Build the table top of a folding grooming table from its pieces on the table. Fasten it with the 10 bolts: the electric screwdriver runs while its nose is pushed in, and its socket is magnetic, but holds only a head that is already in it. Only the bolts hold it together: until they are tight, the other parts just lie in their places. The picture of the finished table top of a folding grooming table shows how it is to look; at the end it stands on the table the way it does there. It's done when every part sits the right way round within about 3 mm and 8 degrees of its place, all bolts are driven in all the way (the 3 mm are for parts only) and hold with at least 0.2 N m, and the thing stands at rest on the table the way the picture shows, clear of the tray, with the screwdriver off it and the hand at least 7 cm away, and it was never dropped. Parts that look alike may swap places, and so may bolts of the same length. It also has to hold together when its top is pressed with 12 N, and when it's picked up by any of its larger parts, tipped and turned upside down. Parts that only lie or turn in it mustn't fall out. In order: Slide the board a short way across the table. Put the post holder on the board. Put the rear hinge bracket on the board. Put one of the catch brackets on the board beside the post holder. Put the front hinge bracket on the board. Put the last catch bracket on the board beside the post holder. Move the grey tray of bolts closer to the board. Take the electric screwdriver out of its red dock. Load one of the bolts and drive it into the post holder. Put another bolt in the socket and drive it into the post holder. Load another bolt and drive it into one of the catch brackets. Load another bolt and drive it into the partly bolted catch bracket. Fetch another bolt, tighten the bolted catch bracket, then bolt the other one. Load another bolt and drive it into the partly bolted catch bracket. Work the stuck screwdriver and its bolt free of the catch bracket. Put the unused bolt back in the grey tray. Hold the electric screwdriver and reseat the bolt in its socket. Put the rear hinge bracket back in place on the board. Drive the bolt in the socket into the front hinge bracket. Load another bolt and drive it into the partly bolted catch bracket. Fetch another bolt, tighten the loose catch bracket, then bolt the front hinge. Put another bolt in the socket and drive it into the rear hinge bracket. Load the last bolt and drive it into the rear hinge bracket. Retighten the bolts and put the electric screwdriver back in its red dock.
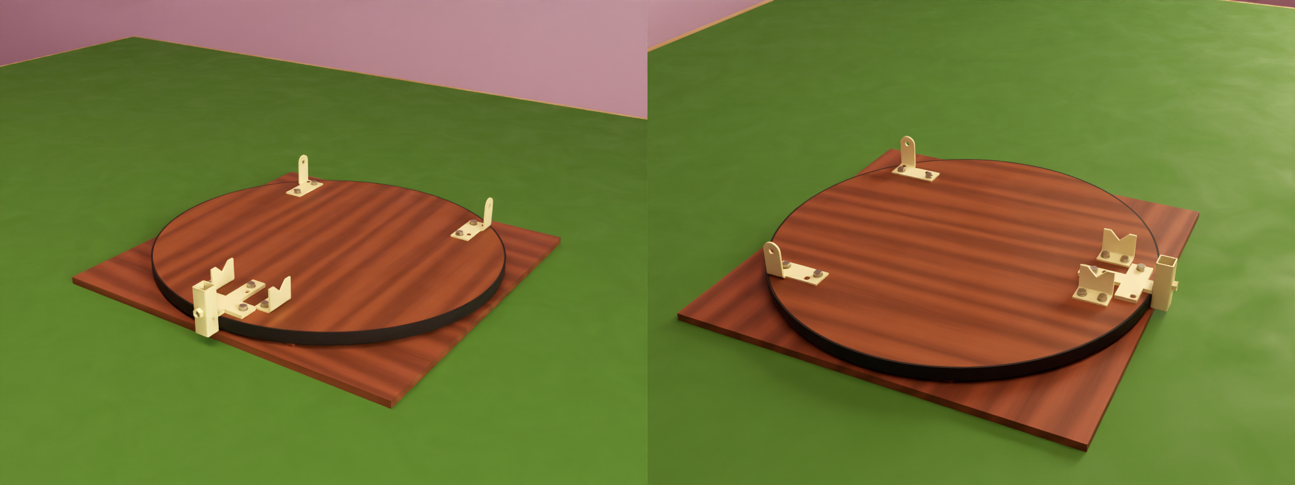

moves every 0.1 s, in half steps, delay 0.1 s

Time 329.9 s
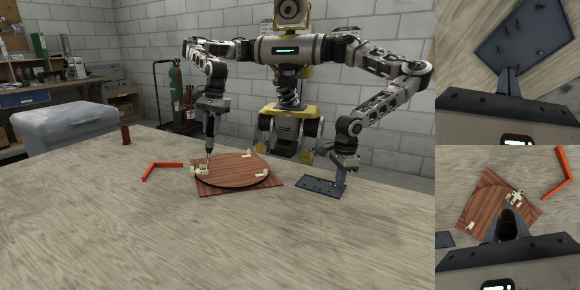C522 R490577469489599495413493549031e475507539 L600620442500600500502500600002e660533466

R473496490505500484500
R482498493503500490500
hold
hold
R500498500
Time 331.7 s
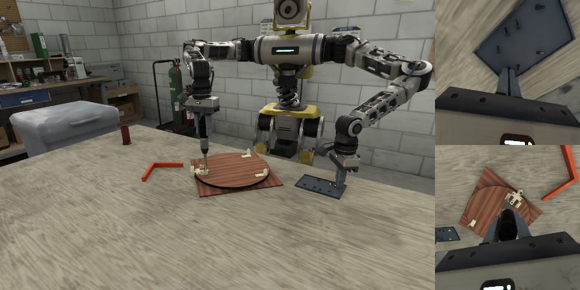C522 R485576467500600499413500549031e475510538 L600620442500600500502500600002e660533466

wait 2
L501502502
R500500500 L501498502
R500502500 L501490502
R501504502 L498476501
R501504502 L495468504500500507500
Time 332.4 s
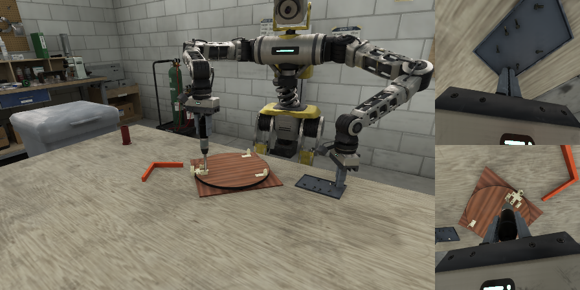C522 R485577467500600499413500549031e475510538 L600619442500600500502500600002e660533467

R501508502 L489466508502502516500
R501508502 L479470518506504528500
R501508502 L467474526509506543500
L459478535510508555500
R502508499 L452478540510508562500
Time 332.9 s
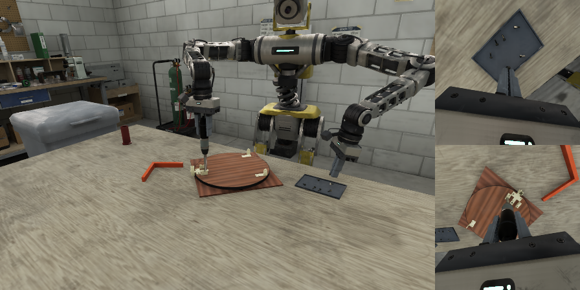C522 R485577468499600499413500549031e475510538 L594611447475597505506496600002e668529470

L449478539510508565500
L451476538510508567500
R503508500 L454476539508506566500
L457476539507504567500
R502508503 L457474539506504565500
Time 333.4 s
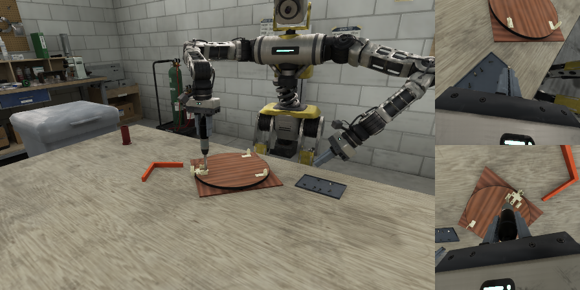C522 R485577467499600499413500549031e475510538 L582604458426566516516494599002e677532478

L457472536506504565500
R500506503 L456472535504504559500
L454478529504502549500e484564522
R500508500e500500500 L453484524503500535500
R499508498 L456490517501500519500
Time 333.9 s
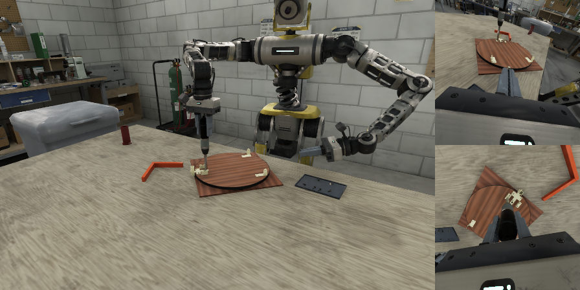C522 R485577468499600499413500549031e475510538 L570598467404520520520499598002e677547486

L465494513500500507500
L476498508
L487498502500500500500
R503508500
hold
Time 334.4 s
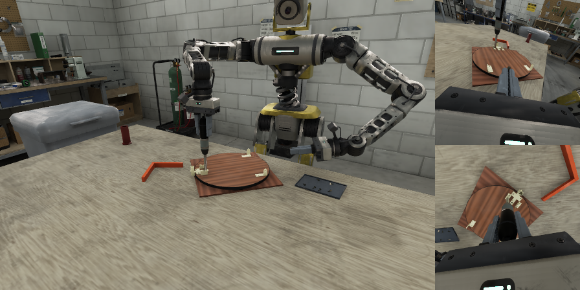C522 R485577468499600499413500549031e475510538 L563597469403515520520500598002e673553486

hold
hold
hold
hold
hold
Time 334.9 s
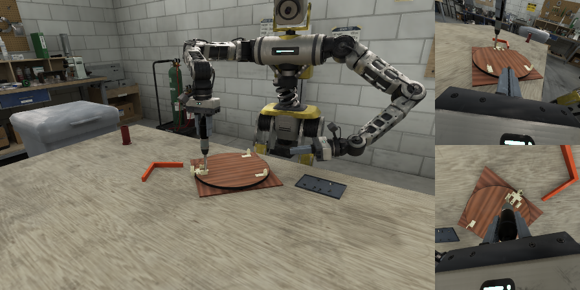C522 R485577468499600499413500549031e475510538 L563597469403515520520500598002e673553486

hold
R501506502
R501504502
R500502500
hold
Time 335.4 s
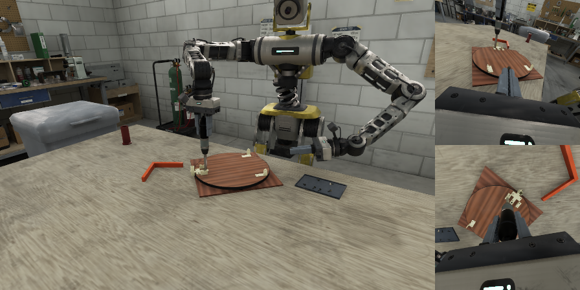C522 R485577468499600499413500549031e475510538 L563597469403515520520500598002e673553486

hold
R503504500
hold
hold
hold
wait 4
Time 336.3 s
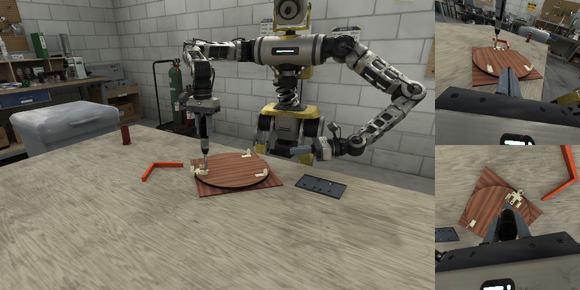C522 R485577468499600499413500549031e475509538 L563597469403515520520500598002e673553486

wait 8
R501506502500500500500
R503508500
hold
R501510502
R500510500
hold
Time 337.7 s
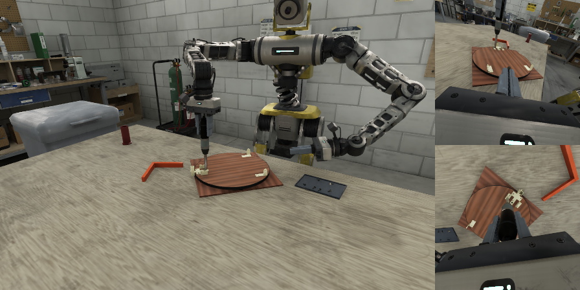C522 R486577468499600499413499549031e475510538 L563597469403515520520500598002e673553486

R502508499
hold
hold
R503508500
hold
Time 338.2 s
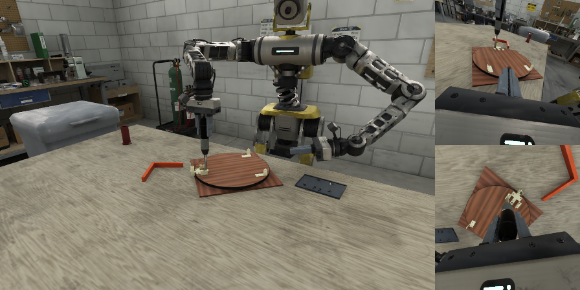C522 R486577468499600499413499549031e475510538 L563597469403515520520500598002e673553486

R502508503
R500508503
hold
R500508500
R500508497
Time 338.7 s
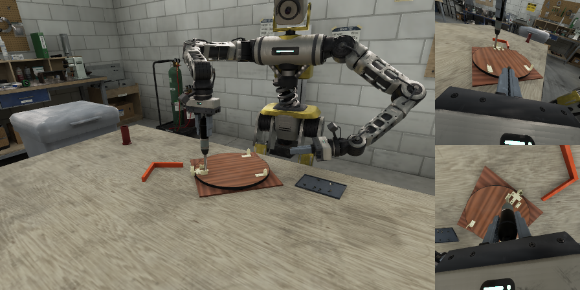C522 R485577468499600499413499549031e475510538 L563597469403515520520500598002e673553486

hold
R503508498
hold
R503508500
hold
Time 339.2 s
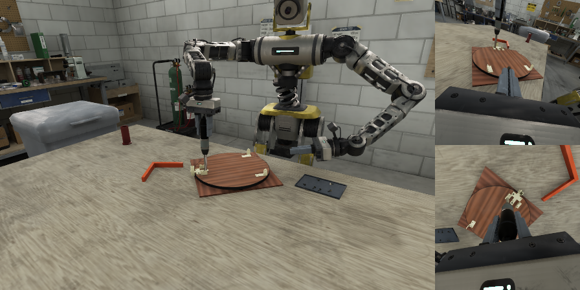C522 R486577467498600499413499549031e475510538 L563597469403515520520500598002e673553486

hold
hold
hold
hold
hold
